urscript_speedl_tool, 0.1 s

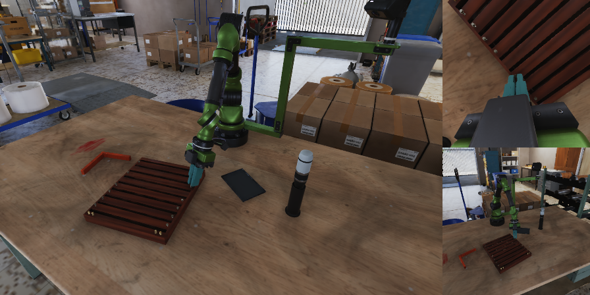R -90 534 613, -25 94 -23, -68 0 73, 6. Camera 586, 0 54 84, 100 -1 0

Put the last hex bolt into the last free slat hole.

speedl(in_tool([0.000, 0.000, 0.000, 0.00, 0.00, 0.00]), a=5)
rq_move(255)
